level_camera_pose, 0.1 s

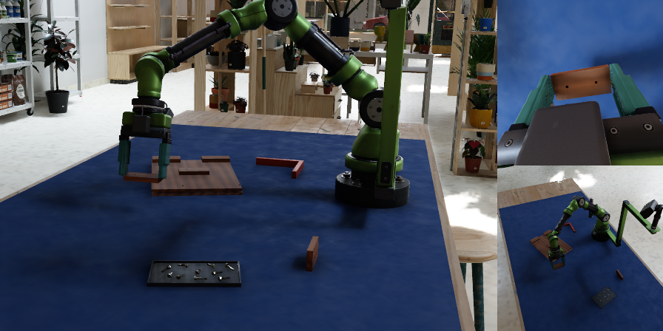R -214 348 1381, -5 96 -26, -99 -1 17, 75. Camera 434, 1 23 97, 100 -2 0
R446587595495596474401499517075

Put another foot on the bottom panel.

R451588607499597474400500504065
